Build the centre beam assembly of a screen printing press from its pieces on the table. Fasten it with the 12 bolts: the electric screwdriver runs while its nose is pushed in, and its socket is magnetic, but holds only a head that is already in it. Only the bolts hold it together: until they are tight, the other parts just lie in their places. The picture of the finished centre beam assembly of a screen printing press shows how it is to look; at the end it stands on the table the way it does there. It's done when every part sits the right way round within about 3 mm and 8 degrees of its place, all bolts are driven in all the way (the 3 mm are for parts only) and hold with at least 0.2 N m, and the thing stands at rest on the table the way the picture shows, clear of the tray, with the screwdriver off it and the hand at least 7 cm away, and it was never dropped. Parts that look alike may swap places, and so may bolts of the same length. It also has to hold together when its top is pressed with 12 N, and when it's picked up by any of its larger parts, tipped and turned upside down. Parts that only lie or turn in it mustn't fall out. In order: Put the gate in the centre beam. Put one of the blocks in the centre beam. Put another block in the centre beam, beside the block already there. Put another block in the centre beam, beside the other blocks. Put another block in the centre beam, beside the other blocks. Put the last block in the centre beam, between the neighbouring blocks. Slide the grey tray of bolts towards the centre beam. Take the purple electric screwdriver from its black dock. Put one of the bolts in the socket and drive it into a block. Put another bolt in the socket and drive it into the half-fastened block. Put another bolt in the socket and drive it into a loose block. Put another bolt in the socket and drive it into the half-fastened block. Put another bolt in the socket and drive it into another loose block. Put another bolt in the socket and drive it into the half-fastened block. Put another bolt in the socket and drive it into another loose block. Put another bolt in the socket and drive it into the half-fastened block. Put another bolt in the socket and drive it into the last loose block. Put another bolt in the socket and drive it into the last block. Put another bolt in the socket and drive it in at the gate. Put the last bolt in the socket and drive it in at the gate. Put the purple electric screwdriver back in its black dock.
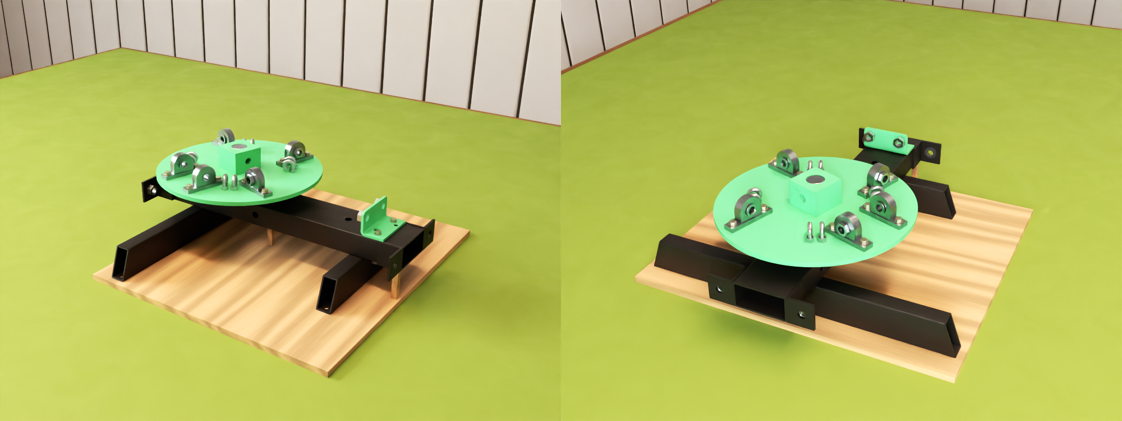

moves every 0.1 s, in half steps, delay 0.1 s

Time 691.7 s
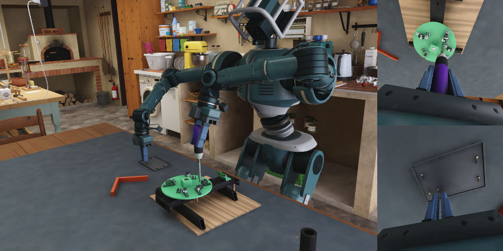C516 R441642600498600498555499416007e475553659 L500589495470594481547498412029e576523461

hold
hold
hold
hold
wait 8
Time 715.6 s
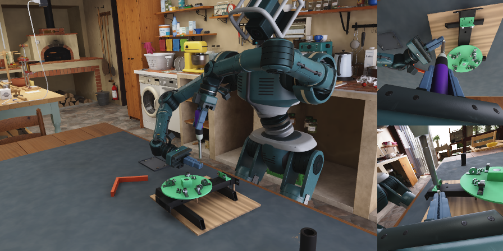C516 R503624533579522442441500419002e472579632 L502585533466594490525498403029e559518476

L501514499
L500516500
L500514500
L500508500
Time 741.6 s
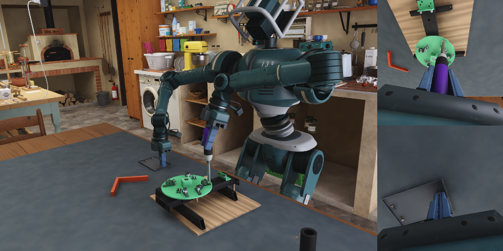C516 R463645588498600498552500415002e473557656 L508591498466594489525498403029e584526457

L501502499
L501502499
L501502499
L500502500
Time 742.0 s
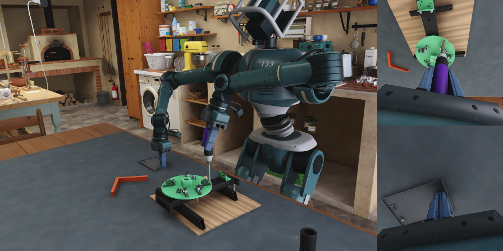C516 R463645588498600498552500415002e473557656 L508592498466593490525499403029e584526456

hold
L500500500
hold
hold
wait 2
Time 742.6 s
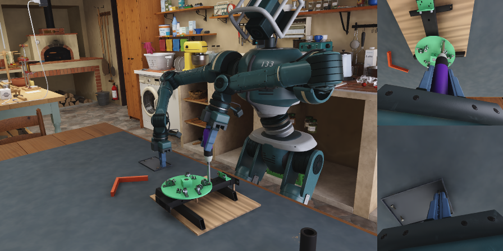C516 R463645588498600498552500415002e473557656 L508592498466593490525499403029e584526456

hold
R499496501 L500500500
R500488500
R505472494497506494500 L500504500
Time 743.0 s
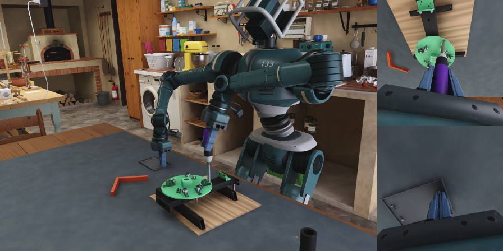C516 R463645588498600498552500415002e473556656 L508593498466593490525499403029e584527456

R511456485494512489500 L503506500
R521446474488520481500 L503508500
R532442462483528471500 L503510500
R539444454481534461500 L500514500
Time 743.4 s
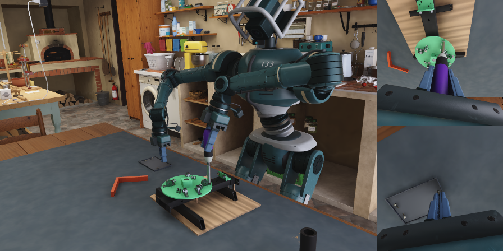C516 R465637585505600493545492411002e474554658 L508593498466593490525499403029e584527456

R542444449483536457500e497488500 L500516500
R544452443484536455500 L500518500e496502502
R547462437485536454500 L500518500
R549478434489534452500
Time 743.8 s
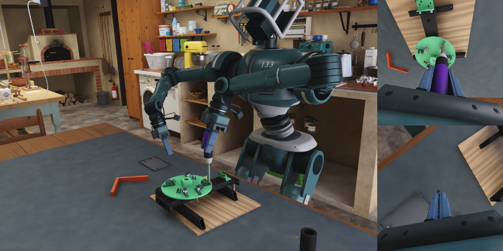C516 R473625575529593476516471406002e474552658 L508594498466593489525498403029e583527456

R552486428491532451500
R555492428493530448500 L501518499
R553494430495530449500
R551494430496528448500
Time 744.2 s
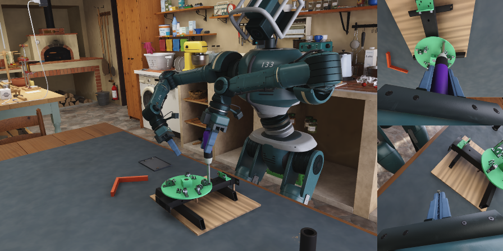C516 R484622561552576461481466408002e471557652 L508594498466593489525498403029e583527457

R551494430498524446500
R552498431499520445500
R552504431500518443500e499552450
R547510440502516448500
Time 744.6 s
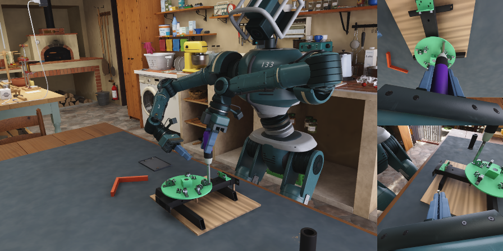C516 R494621547569551449454477414002e470566644 L508594498466593489525498403029e583527457

R539514446502512450500
R528512458503508462500
R519508471500506476500
R509504487501504490500
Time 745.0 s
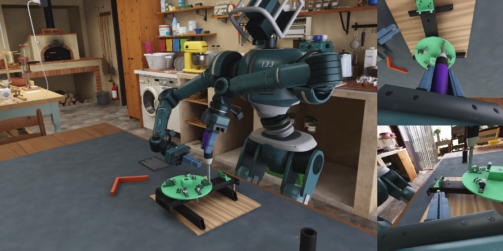C516 R503624536578526443442497419002e471577634 L508595498466593489525498403029e583527457

hold
R499500499
hold
hold
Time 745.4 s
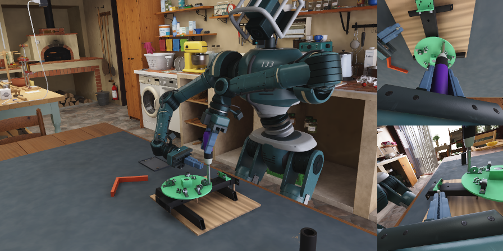C516 R504624534578522442440500420002e472579633 L508595498466593489525498403029e583527457

hold
hold
hold
hold
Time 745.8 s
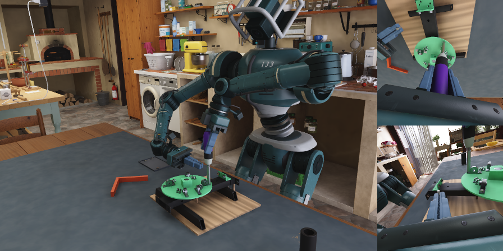C516 R504624534578523442440500420002e472579633 L508595498466593489525498403029e583527457

hold
hold
hold
hold
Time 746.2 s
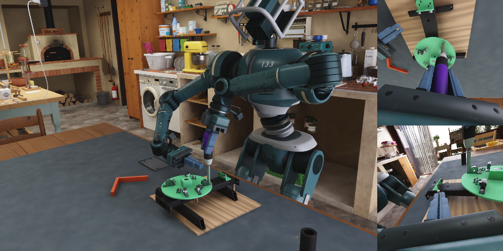C516 R504624534578523442440500420002e472579633 L508595498466593489525498403029e583527457

hold
hold
hold
hold
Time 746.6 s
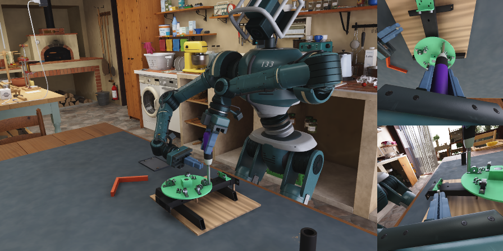C516 R504624534578523442440500420002e472579633 L508595498466593489526498404029e583527457

hold
L501508499
L501506499
L501500499
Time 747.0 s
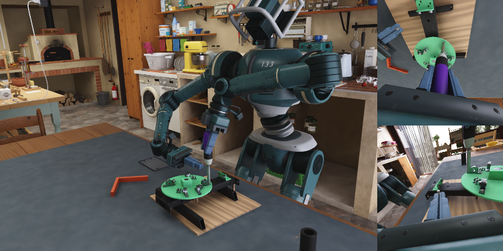C516 R504624534578523442440500420002e472579633 L508595498466593490525498403029e583527457

L501492499
L500484500
L500474500
L500468500
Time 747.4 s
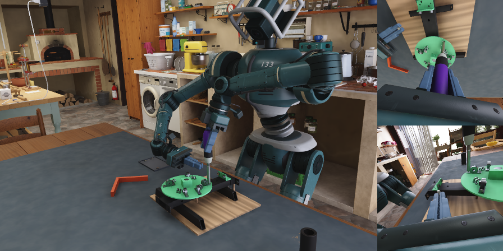C516 R504625534578523442440500420002e472579633 L508593498466594490525499403029e584527456

L499474501
L499486499
hold
hold
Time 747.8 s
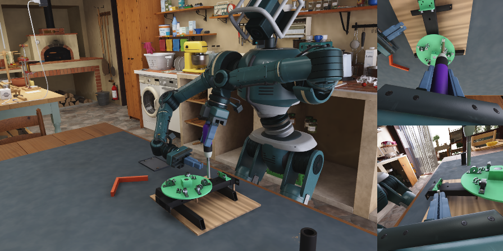C516 R504624534578523442440500420002e472579633 L508589498466594489525498403029e584524457

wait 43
L501496501
L500490503
L499484507501496501500
L497476519500488500500
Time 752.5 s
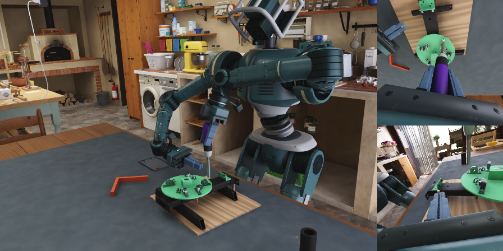C516 R504625534578523442440500420002e472579633 L508588498466594489526498403029e584524457

L494472533500478500500
L494474551499464499500
L495478568500452497500
L491484584501442499500e414462568
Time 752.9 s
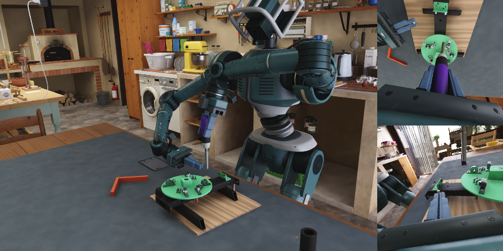C516 R504625534578523442441500420002e472579633 L507583506470594483544498410029e578520461

L488492590500438500500
L490502588499440501500
L493508575500448500500
L496510558500460500500
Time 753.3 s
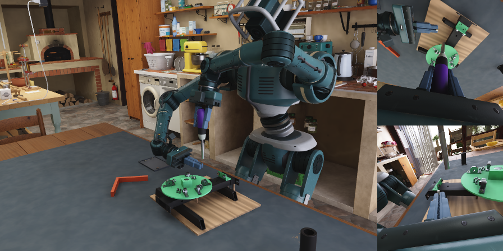C516 R504625534578523442441500420002e472579633 L505582524480594472578498437029e559513477

L496512540499472501500
L498514523500484503500
L501512511501492501500
L500506503
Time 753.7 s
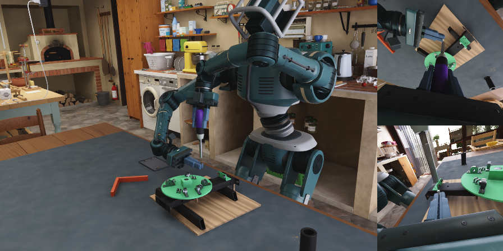C516 R504625534578523442441500420002e472579633 L504585532484594468588498452029e551514487

hold
hold
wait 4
L500498500500498500500
hold
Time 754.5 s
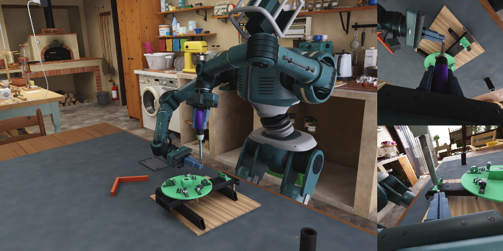C516 R504625534578523442440500420002e472579633 L504585532485594469588498452029e551514487

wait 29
L501502501
L501508501
L501514501
L500518500
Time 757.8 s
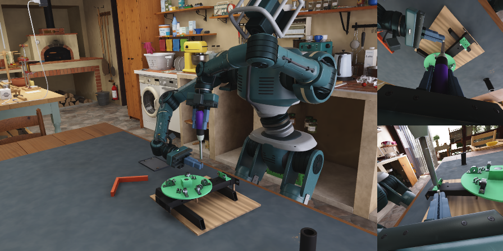C516 R504625534578523442440500420002e472579633 L505586532485594468588498453029e550515487

L499516499
L499508499
L500504500
L500502500
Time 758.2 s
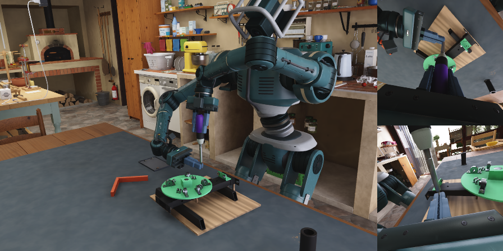C516 R504625534578523442440500420002e472579633 L504589532485594469588498453029e550516487

L500502500
L500502500
hold
L500502500
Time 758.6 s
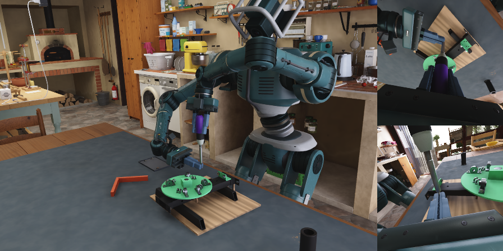C516 R504625534578523442440500420002e472579633 L504590532485594469588498453029e550517487

hold
hold
R500498500
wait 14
R500500500499500499500
hold
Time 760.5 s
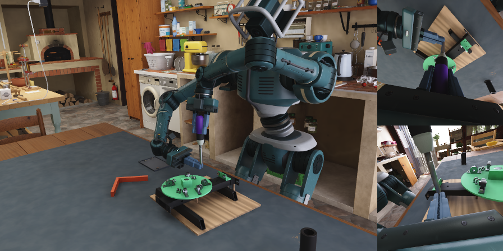C516 R504625534578523442440500420002e472579633 L504590532485594469588498453029e549517487

hold
hold
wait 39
R500498500500500500515
hold
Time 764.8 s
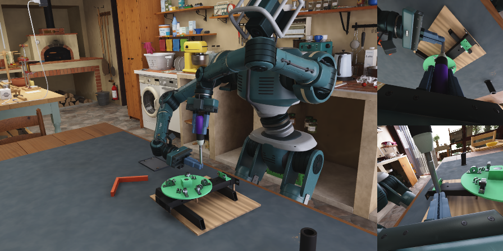C516 R504625534578522442440500420002e472579633 L504590532485594469588498453029e549517487

R500500500
hold
hold
R499500501 L500496500
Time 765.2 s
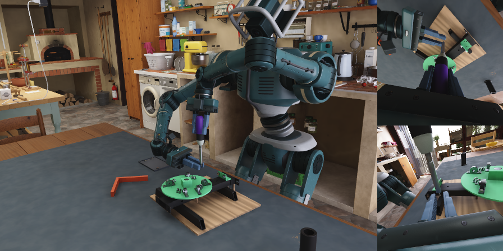C516 R504624534578522442440500420017e472579633 L504590532485594468588498453029e549517487

R494498503500500500492 L500492500
R486496509500498503500 L498486493
R477494517500498506500 L498478482
R469494525499498516500 L493474464
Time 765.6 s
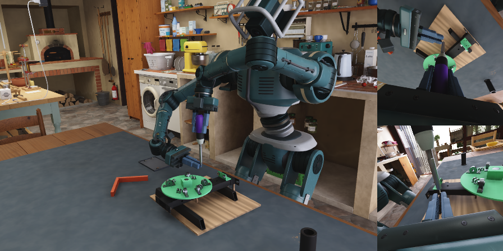C516 R502624535579523443441499419007e472578633 L504589531485594468588498453029e550516487

R462492536498494526500 L489474444
R455490543496490537500 L488478424
R452492546495488547500 L489486408
R450496549497484554500 L488492400
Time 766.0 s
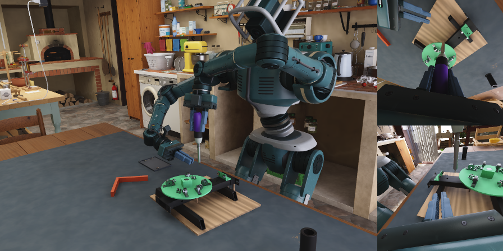C516 R493622543575538446447486417007e470572639 L502584518485594469588498453029e556515480

R448498550497480557500 L487496399497500500500e546502458
R447500552498476555500e496452529 L487502404
R446504553500474554500 L491510415
R443506553502472554500 L494518432
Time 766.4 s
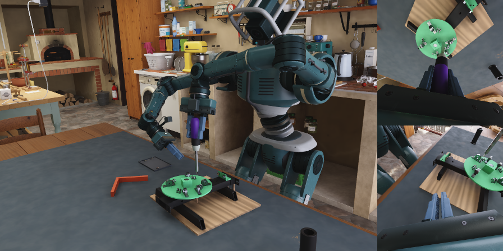C516 R483621553561565455469466411007e469562646 L499584498485593468588498453029e565516471

R444508555504470552500 L497524453
R443508553507468552500 L498520476
R443510553509466549500 L499514489
R447516552511464548500
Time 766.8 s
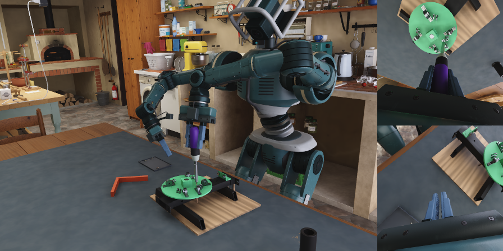C516 R472622564540586469504464407007e470556651 L499589489485593468588498453029e568520467

R450524549513462545500 L500500500
R451532547515460543500
R451538545519460542500
R455542540519464536500
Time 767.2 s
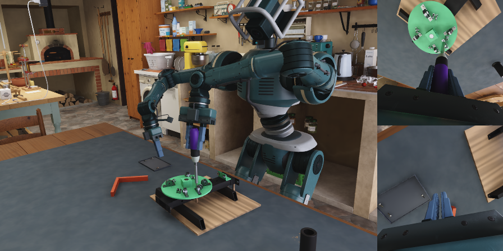C516 R462628574517597485539480410007e471554652 L499589488485593468588498453029e569520466

R463544534516470530500
R474546525511478521500e497504492
R487542515508486512500
R493532507 L500500500
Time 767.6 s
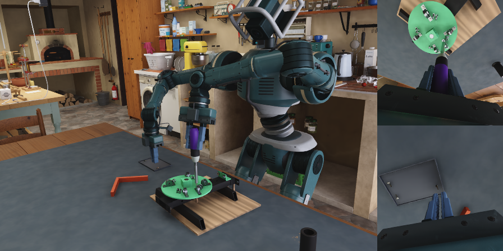C516 R455637581500600497558498419007e470555651 L499589489485593467588498453029e569520466

R499524504
R500514503
L500498500
hold
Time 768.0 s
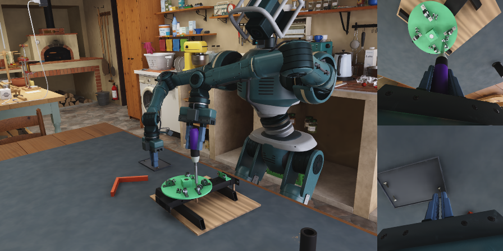C516 R455642582498600498559500420007e470556650 L499589489485593467588498453029e568520466

hold
hold
hold
hold
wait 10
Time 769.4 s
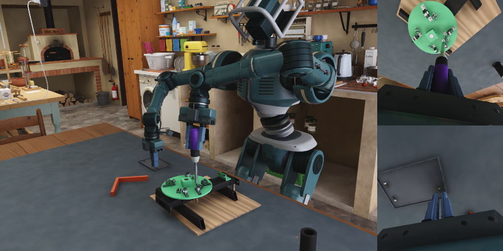C516 R455642582498600498559500420007e470556650 L499589488485593468588498453029e568520466

hold
hold
hold
hold
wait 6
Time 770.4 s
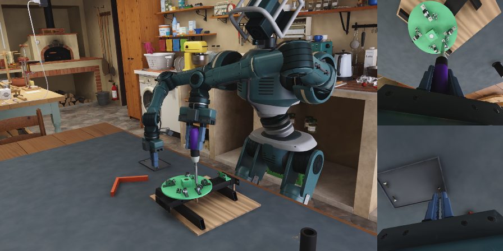C516 R455642582498600498559500420007e470556650 L499589488485593468588498453029e568520466

hold
hold
hold
hold
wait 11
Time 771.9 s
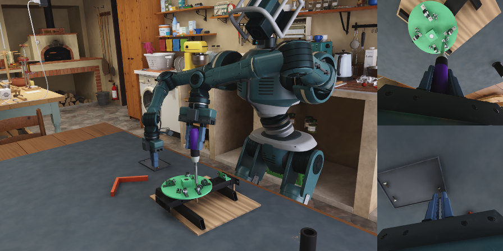C516 R455642582498600498559500420007e470556650 L499589488485593468588498453029e568520466

hold
hold
hold
hold
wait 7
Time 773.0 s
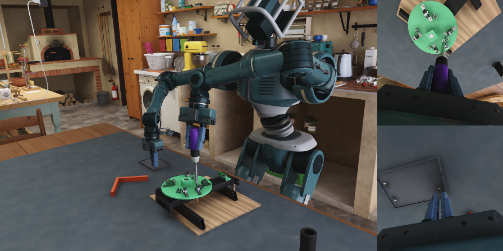C516 R455642582498600498559500420007e470556650 L499589488485593468588498453029e568520466

hold
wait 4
R500504500 L500502500
R500508500500498503500 L497504500
R500514500 L497506500
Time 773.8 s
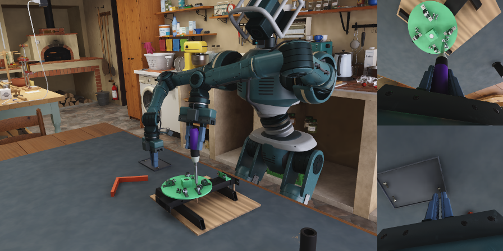C516 R455642582498600498559500420007e470556650 L499589488485593467588498453029e568520466

R500516500 L497506500
R500514500
R501510501 L500502500
hold
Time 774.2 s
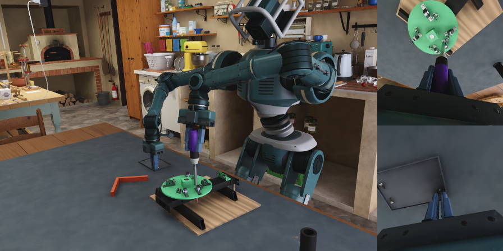C516 R455645581497600498560500420007e470557649 L498591488485593467588498453029e568521466

L500502500
L500502500
hold
L501500501
